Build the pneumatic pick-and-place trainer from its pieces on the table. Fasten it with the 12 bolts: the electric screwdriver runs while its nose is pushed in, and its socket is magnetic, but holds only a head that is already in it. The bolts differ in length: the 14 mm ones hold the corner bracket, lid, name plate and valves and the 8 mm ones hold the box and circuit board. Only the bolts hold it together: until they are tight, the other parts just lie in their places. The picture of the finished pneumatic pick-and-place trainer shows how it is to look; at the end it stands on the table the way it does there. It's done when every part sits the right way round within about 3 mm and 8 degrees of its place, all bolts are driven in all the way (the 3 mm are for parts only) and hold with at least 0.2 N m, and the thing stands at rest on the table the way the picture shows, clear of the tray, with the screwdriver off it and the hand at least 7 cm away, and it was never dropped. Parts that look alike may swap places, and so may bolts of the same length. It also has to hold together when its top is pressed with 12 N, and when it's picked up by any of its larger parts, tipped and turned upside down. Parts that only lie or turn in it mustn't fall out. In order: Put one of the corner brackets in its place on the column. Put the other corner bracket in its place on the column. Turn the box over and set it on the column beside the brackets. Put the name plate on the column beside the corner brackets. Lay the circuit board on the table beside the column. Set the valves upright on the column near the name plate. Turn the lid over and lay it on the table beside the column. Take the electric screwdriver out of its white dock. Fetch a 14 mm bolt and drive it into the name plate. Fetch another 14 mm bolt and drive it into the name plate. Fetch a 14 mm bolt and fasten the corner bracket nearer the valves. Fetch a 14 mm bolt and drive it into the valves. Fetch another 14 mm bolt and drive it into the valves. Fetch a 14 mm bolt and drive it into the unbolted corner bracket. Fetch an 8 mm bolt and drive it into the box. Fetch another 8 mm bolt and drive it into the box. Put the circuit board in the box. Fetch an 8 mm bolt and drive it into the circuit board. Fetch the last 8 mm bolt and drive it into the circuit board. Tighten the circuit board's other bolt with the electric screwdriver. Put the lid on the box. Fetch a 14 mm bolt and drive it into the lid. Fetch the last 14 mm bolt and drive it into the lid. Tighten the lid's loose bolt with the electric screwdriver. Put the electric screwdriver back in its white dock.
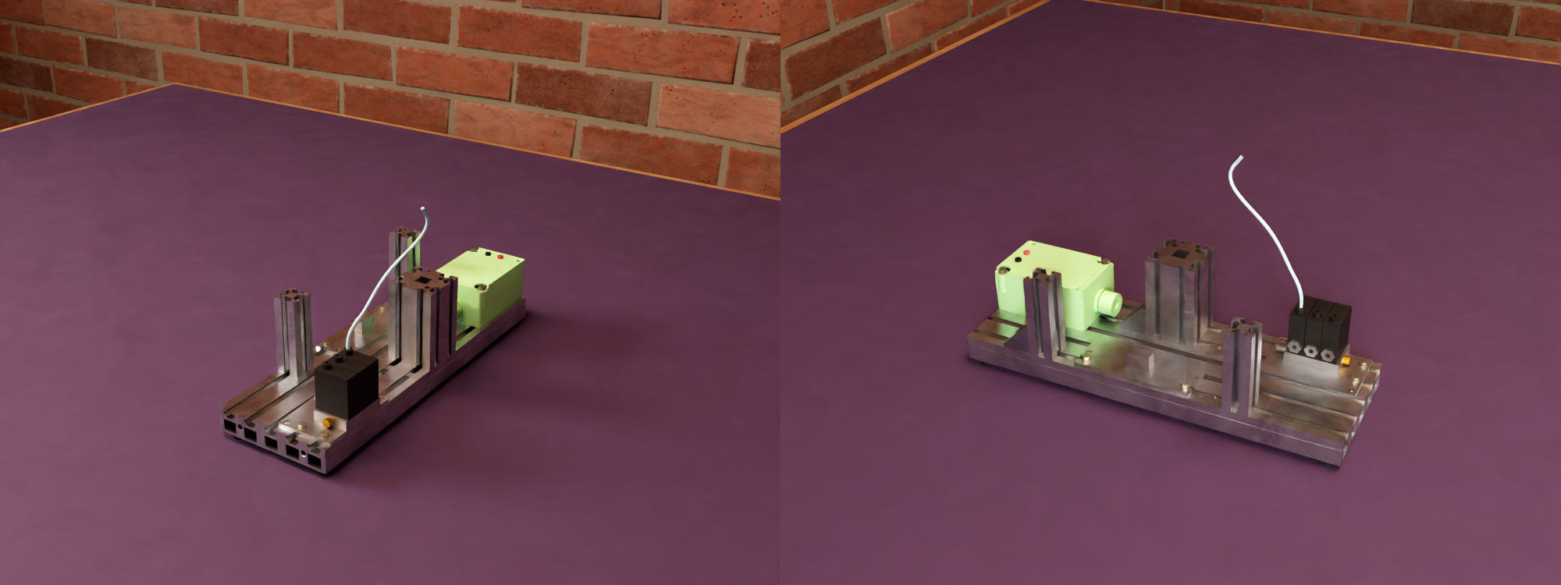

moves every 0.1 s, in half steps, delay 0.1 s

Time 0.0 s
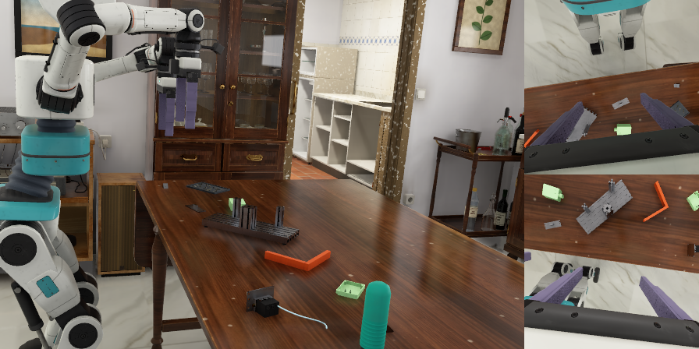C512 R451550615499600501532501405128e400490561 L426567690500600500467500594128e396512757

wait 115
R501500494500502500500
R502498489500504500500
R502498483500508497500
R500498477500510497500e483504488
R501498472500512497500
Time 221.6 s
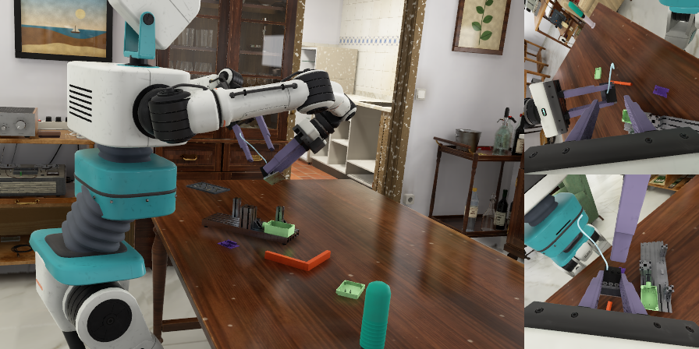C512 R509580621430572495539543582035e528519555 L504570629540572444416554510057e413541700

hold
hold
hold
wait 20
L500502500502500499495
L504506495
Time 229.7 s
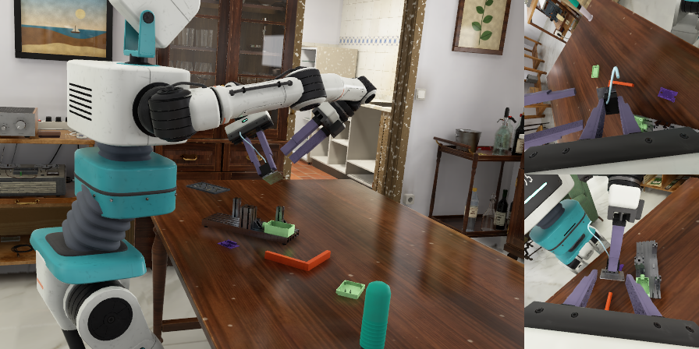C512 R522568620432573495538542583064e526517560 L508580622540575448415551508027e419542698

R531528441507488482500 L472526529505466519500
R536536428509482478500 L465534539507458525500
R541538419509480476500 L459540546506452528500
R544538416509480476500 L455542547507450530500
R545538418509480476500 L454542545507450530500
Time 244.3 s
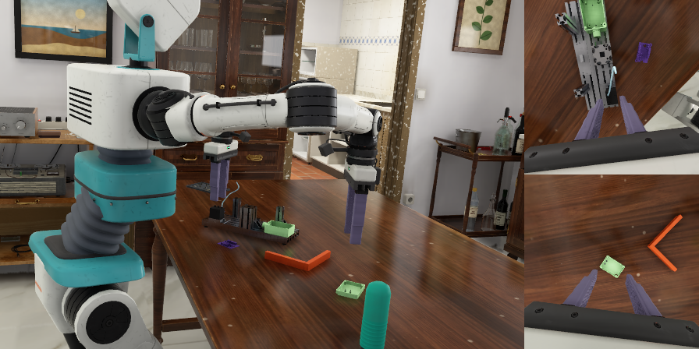C512 R559600552501600500498500600067e522522487 L473610655498600501459500409037e414538700

R504524499509464486506 L465490547
R504532499512452483500 L454486562
R504536499514446479506 L448486570
R504538502515444476500 L445486577
R503536500515442476506 L442486579500500500504
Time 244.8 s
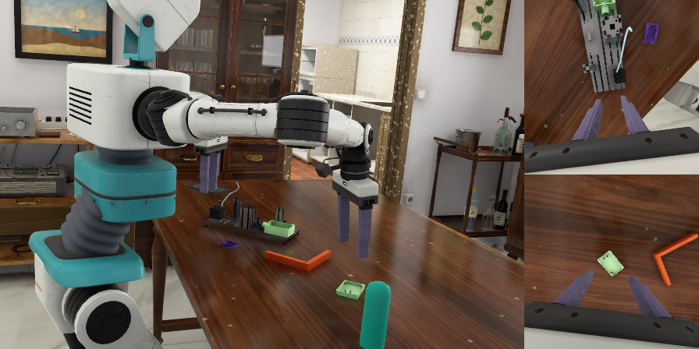C512 R560609552514598514457494590082e515530476 L462607671499600501459500409042e393536704

R503538500514442479500 L442486579
R503538500514444479505 L444486578
R503536500514446479500 L445484580498500501500
R500530500513450480500 L442484579498500501503
R500522500509462486500 L446486574
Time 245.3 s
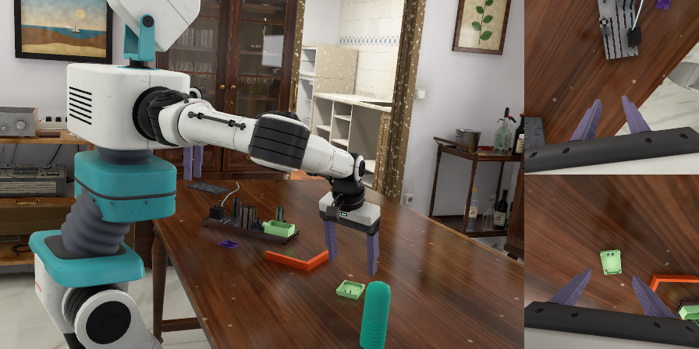C512 R561618552521592534419496559093e508535469 L448603691500600500458500409046e374536703

R502514499506476491500 L454488565
R502508499504488495500 L466492551
R499504498500496497504 L477494533
L488498517
R500500500500500500500 L496500505
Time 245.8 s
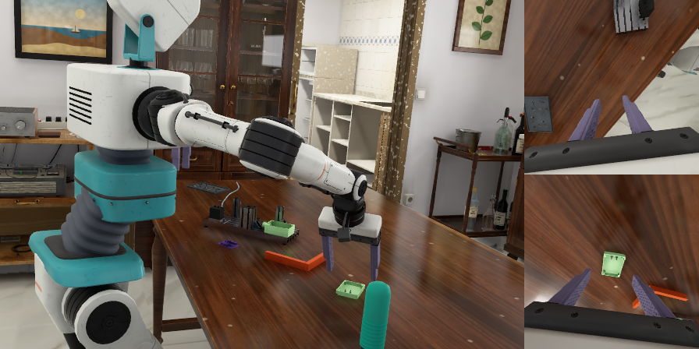C512 R561621552520588543409502540093e505537466 L436600707499600500458499409049e362535700

hold
hold
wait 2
R500500500500500500503
hold
hold
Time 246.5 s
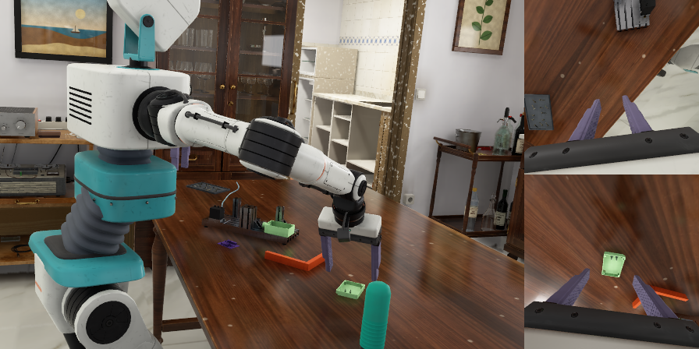C512 R561621552520588543408502540097e505537466 L436600707499600500458500409049e362535700

hold
R500500500500500500494
hold
hold
R500500500500500500504
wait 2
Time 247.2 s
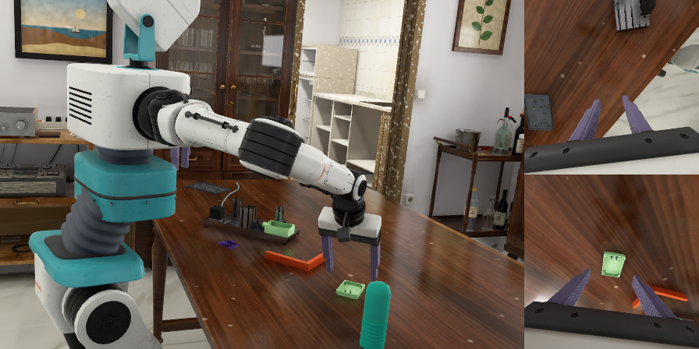C512 R561621552520588543409502540094e505537466 L436600707499600500458500409049e362535700

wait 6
R501502502500500500490
R501508504
R502516506500500500470
R504526509
R507536512500500500485
R506534515
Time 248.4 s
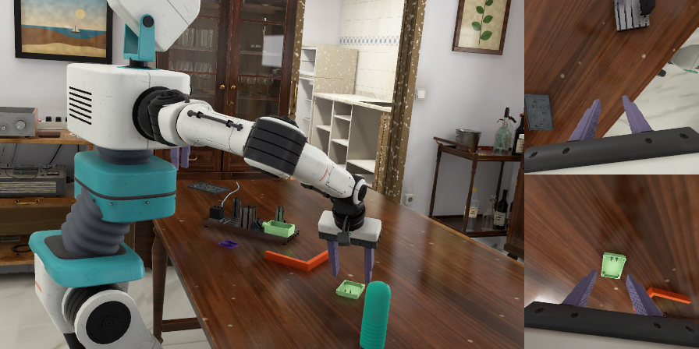C512 R561625553520588543408502540064e508536468 L436600707499600500458500409049e362535700

R505526514
R504520509
R504516505
R502508506
hold
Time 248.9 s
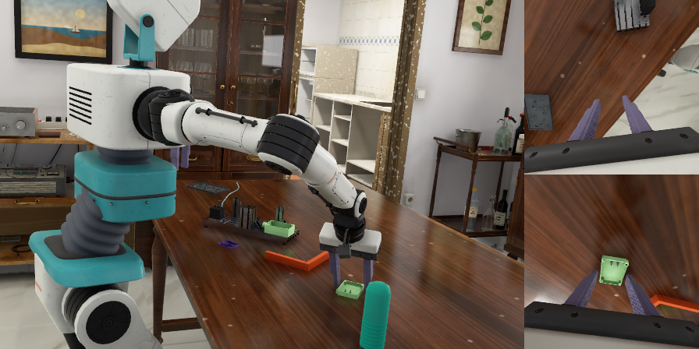C512 R563632557520588543408502540062e513536473 L436600707499600500458500409049e362535700

hold
hold
R500498500500500500460
R500498500500500500460
R500500500500500500460
R500500500500500500460
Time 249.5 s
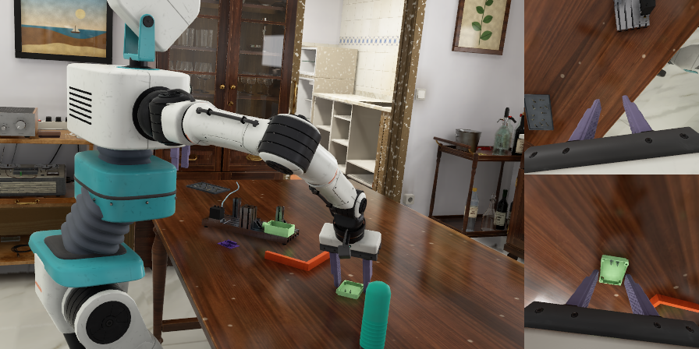C512 R563632557520588543408502540050e513536473 L436600707499600500458500409049e362535700

R500500500500500500490
R500500500500500500490
R500500500500500500490
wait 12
R500496500 L502498499500498500505
R500486500 L505496494497494502500
R497472502501502504500 L514494482492486506504
R490458510500508510500 L523490470489474508500e541490514
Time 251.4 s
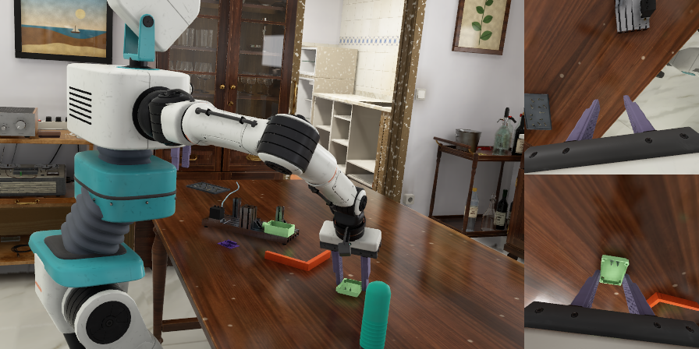C512 R563630557520588543409501541050e513536473 L437599706498600498462497408054e363535700

R480456520497518520500e504496505 L530486457485464514503
R468464534496528531500 L537484447479454519500e568492516
R458472544496536541500e531494534 L545480441476448521508
R456470551497540545500 L550478437477448520500e567488509
R450474550495542546500e533494543 L549478435476448521504
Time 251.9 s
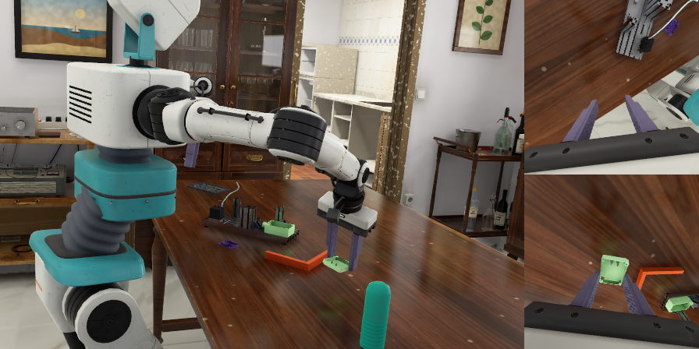C512 R555620565505593538424479562050e516533477 L447595692487597477503477403061e379534704

R454468552497542545500 L550476434475446519500e552492503
R453472551495542546500e526496541 L550480434475446519505
R454464555495542546500 L554476436476446518500e539496498
R453468554496542548500e521498537 L552478436476446521504
R454464555497542545500 L554474436476444521500e524498499
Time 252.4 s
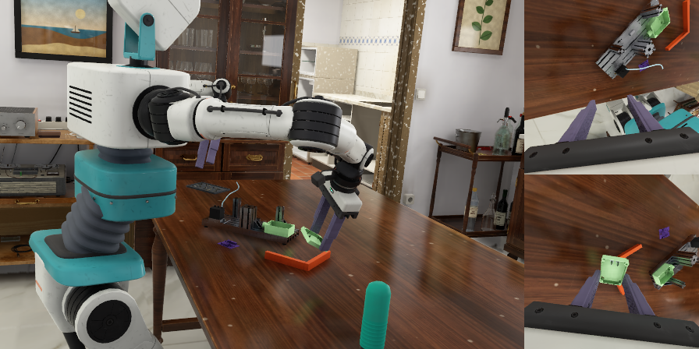C512 R542610580479591537469458585050e525529489 L462587675488585449554462425075e393534704

R453470554497542545500 L554478436476444521503
R456462558497542545500 L558474438476446518500
R455466557496542548500 L557476439475446519500
R457466555497542545500 L558474438475446519500
R457464555497542545500 L560474440475446519503
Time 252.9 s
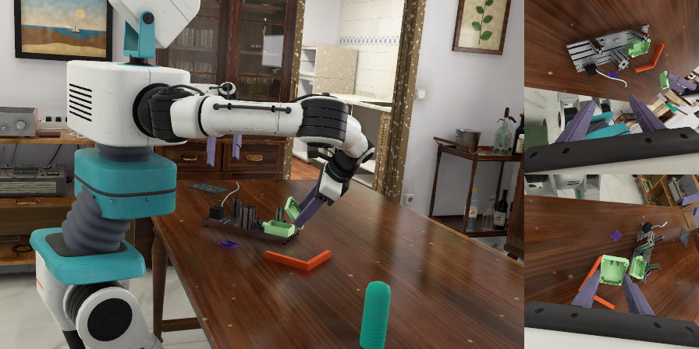C512 R530601596458578546524461589050e529528497 L477581657505570429590465472077e398535704

R457462555497542545500 L559474442475446519500
R458464557497542545500 L558476444476446521500e493496500
R460464556497540545500e501508504 L559476442476446521500
R464466552497538542500 L560476444476446518500e496492501
R471470545498534537500 L558478448476446518500
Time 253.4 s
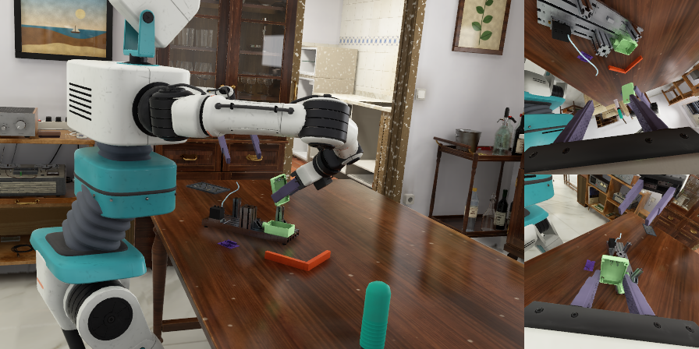C512 R518592611449560562569485571050e530529500 L494575641531556423595485527080e398536704

R478474534499526528500 L554480449479454516500
R483488521499516518500 L547500449486466511500
R492492513500510510500 L539510458492480506500
R498496504501504504500 L524512469497492502500
L514510482
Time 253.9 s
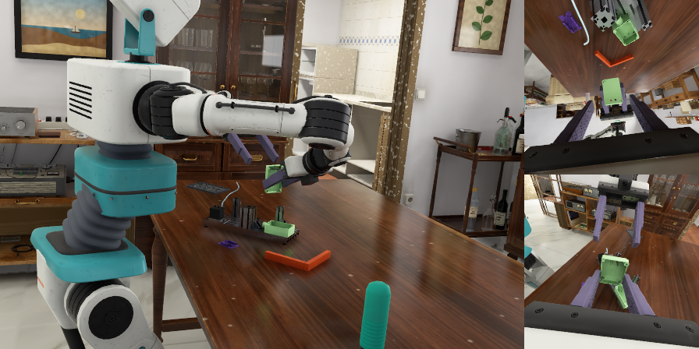C512 R514587618451551571582501557050e530529500 L506573629549550428582501557080e403533703

hold
R500500500
hold
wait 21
L502502499500500500494
L505504494
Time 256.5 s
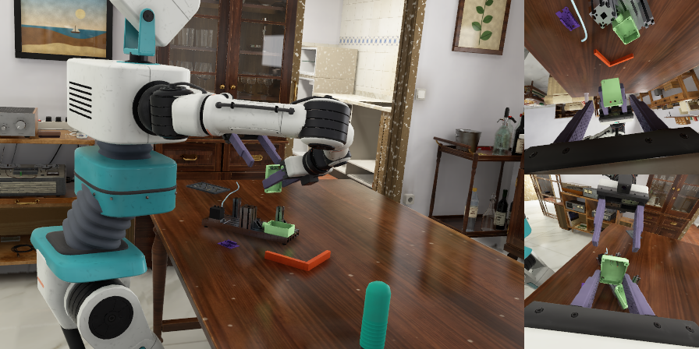C512 R514587618450551571582501557050e530529500 L508574627549550429582501557080e405533703

L509510488500500500480
L517516479
L524520472500498500485
L521520471
L516516478
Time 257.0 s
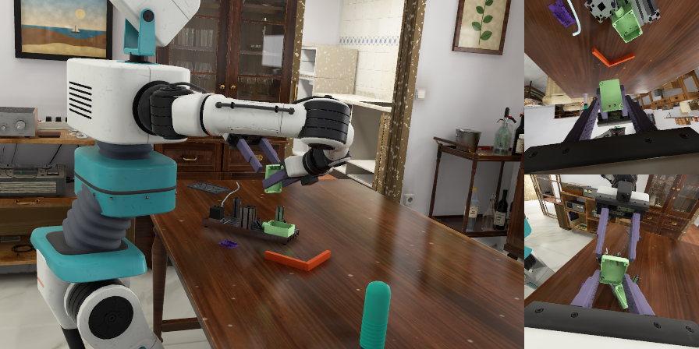C512 R514587618450551571582501557050e530529500 L512578622549550429582501558060e410534701

L511512484
L508510487
hold
L503500498
hold
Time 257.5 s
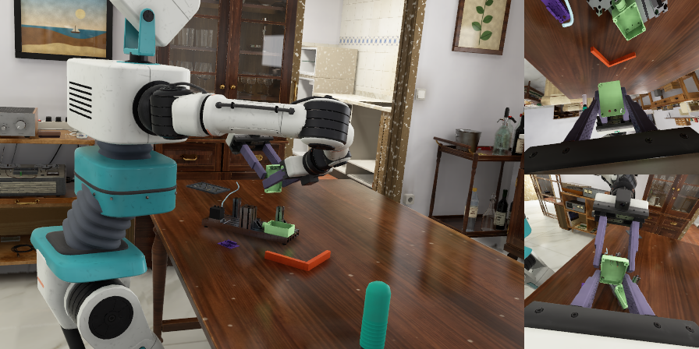C512 R514587618450551571582501557050e530529500 L514580618550550429582501558060e415535700

L499500498500500503460
L499500498500500503460
L500500500500500500460
hold
L500500500500500500460
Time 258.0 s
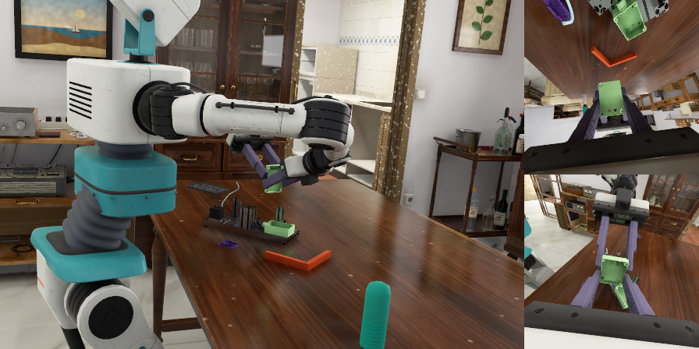C512 R514587618450551571582501557050e530529500 L514580618549550429582502558050e415534700

L500500500500500500490
L500500500500500500490
L500500500500500500490
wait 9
R500500500500500500515
R500500500500500500509
hold
hold
hold
hold
hold
R502496496
R507492490500500500506
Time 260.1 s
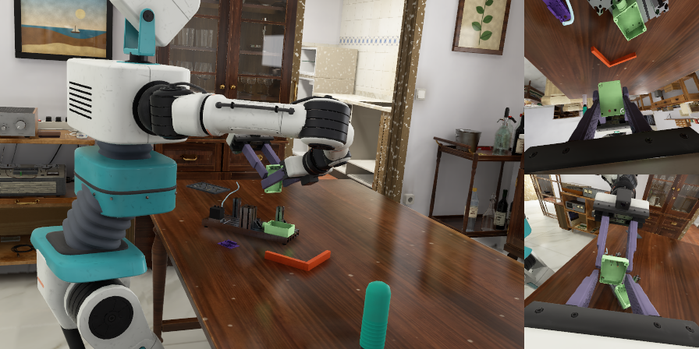C512 R514587618450551571582501557059e530529500 L514580618549550429582502558050e415534700

R516484478
R525476466500500500516
R529470458
R529470458500500500516
R523476467
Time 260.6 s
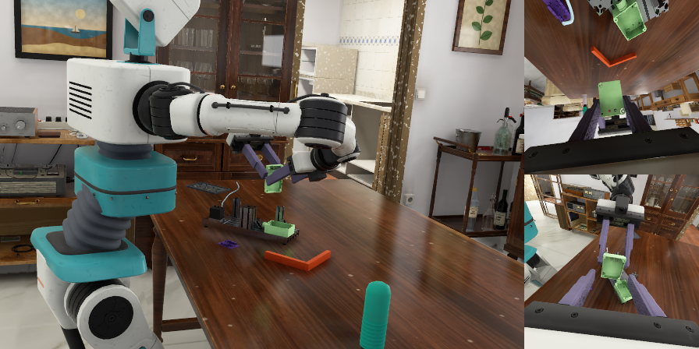C512 R519582611451551571582501557075e527528494 L514580618549550429582502558050e415534700

R514486479
R507492490
R503498498
hold
hold
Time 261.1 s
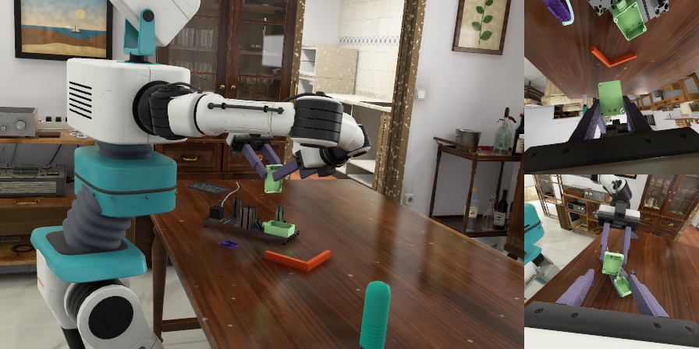C512 R523578605451551571582500557078e525528490 L514580618549550429582502558050e415534700

hold
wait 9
R502502496499498498500 L499502506503500500500
R505506486496496495500 L498506511505500504500
R509510473492494489500 L499516521510498507500
R519518455487490482500 L498526537518496514500
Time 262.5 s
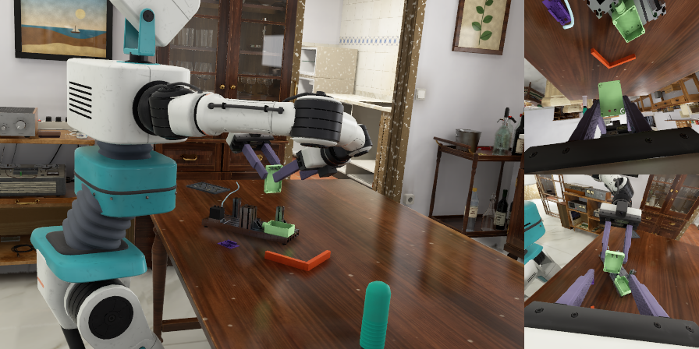C512 R523579604451553569581500559078e525527490 L514581620548553430581502558050e415532700

R527526437479484476500 L495538556529494521500
R533534417474478469500 L492546576536494528500
R539536405472476463500 L489552588543492533500
R545538401470474460500e489480486 L488552597545492536500
R547538399467474460500 L488550600547492539500
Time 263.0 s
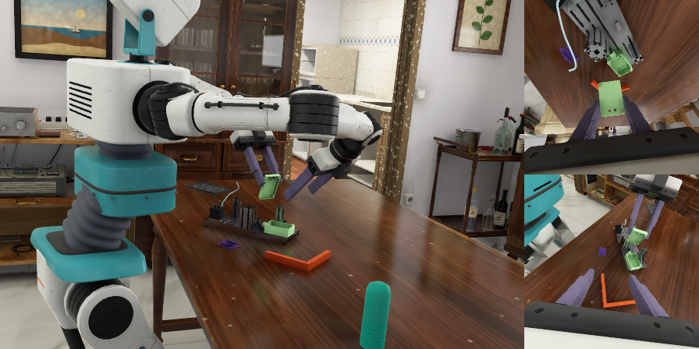C512 R530586586457575549570493571078e523524486 L512592636538578450578502563050e420520697

R547538396467474460500 L485546602547490539500
R547536396467474460500 L482546602547490539500
R547532399468474461500 L482546602546492541500
R544528409471476465500 L483548601546492541500
R539524423476480468500 L484552598543492540500
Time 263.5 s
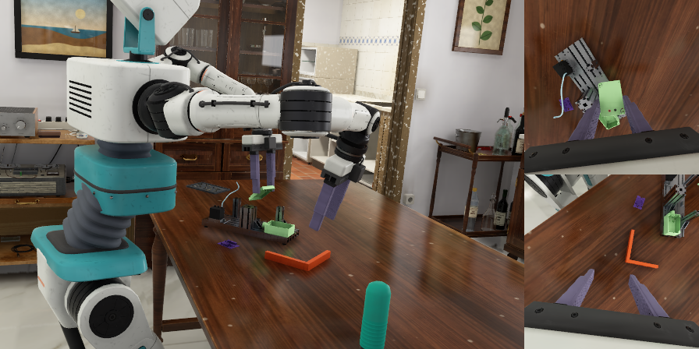C512 R543596558482597516548495588078e519523481 L508605664506599491572502570050e435512686

R529518443482484476500 L485554589541492537500e572558440
R519512463486490485500e491500492 L486558581537494535500e563588444
R510506480491494492500 L487562565530496530500e551602451
R505500494 L490564543520496520500e534594459
Re500502500 L494558522513498510500
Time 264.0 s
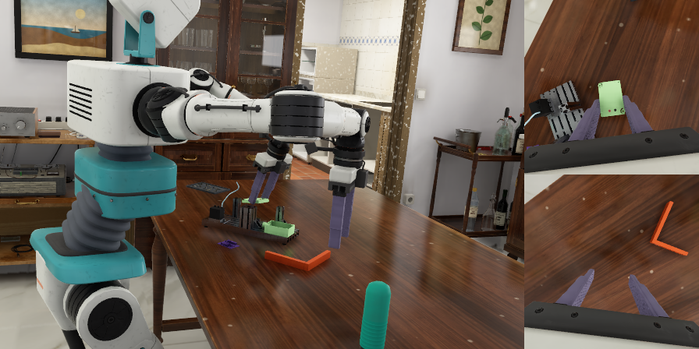C512 R550600544501600499535500594078e515525477 L504621688470592526566500575050e455534669

L498542507
L498522501
L499514498
hold
hold
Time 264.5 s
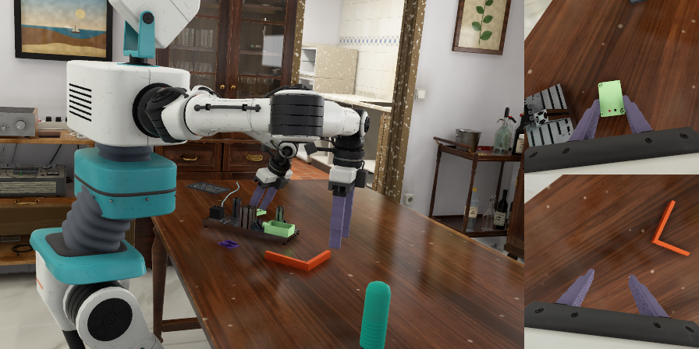C512 R550600544500600499535501594078e516524477 L503629690468590529566499575050e456539666

L500500500
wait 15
L500502500
L500506500
L500510497
L500512497e500520497
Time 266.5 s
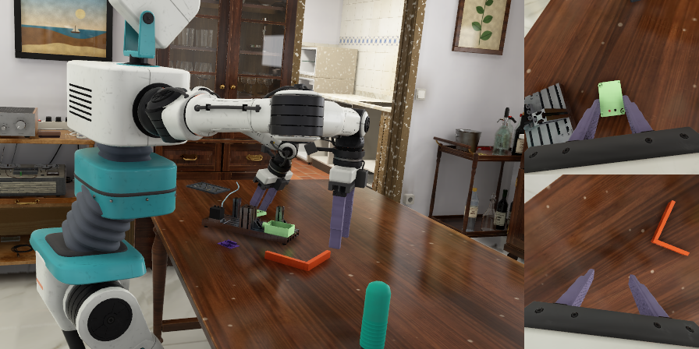C512 R550600544500600499535501594078e516524477 L504630690468590529566499575050e456540665

Re499500498 L500512500
L498512501
hold
hold
hold
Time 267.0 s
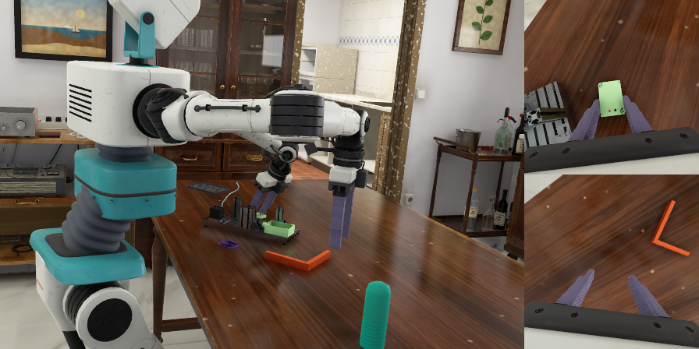C512 R550600544500600499535501594078e516524477 L504632690468590530566499575050e456543665

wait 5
L500500500498500501515
hold
hold
hold
hold
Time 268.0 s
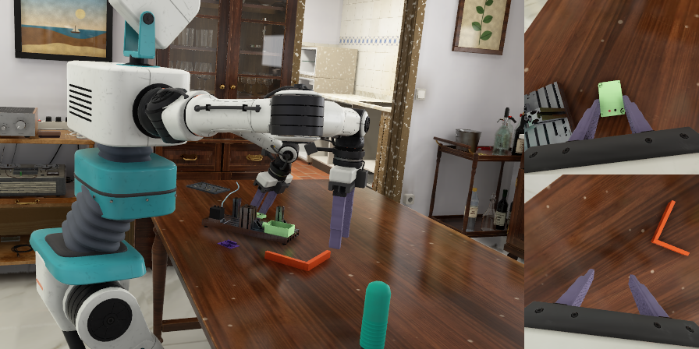C512 R550600544500600499535501594078e516524477 L504632690467590529566499575050e456544665

hold
L500498500
L503492498
L506484495
L510470490
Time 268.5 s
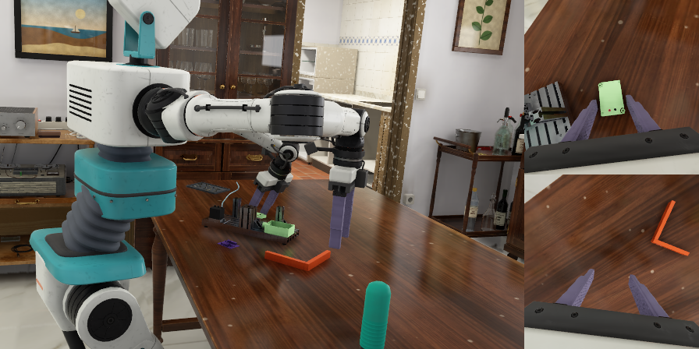C512 R550600544500600499535501594078e516524477 L504631690467590529566500575065e456543665

L513460488
L513462488
L508476491
L505488496
hold
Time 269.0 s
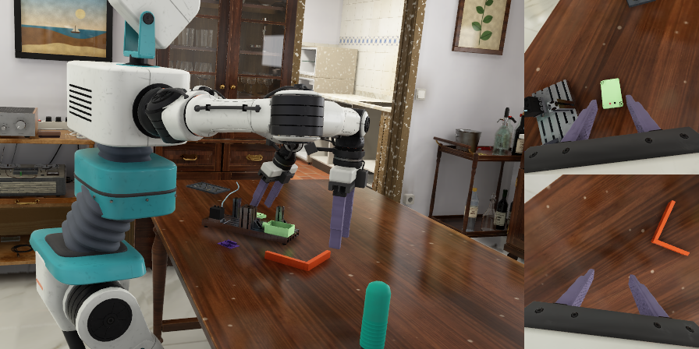C512 R550600544500600499535501594078e516524477 L507623687467590529566499575065e457539663

hold
L500500500
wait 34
R500498500 L500498500
R500488500e499490498 L500488500e500484500
R500472500e499472498 L500472500
R497458500e500456500 L500458500e500456500
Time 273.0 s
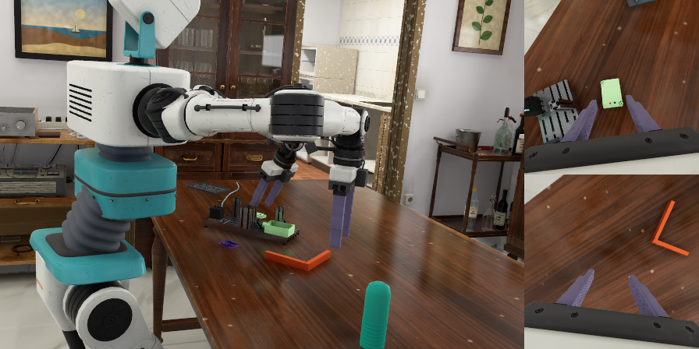C512 R550599544500600499535501594078e515524477 L507621687467590529566499575065e457537663

R499450498e500448500 L500450500e500448500
R500450500e500448500 L500450500e500448500
R500456500e503452500 L499454498
R500468500e502466499 L499468498
R500484500 L500484500
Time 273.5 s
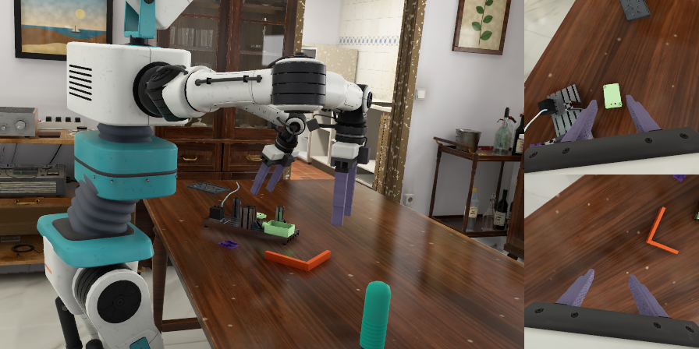C512 R550586543500600499535501594078e515511477 L507609687467590529566499575065e458524663

L500498500
hold
hold
hold
hold
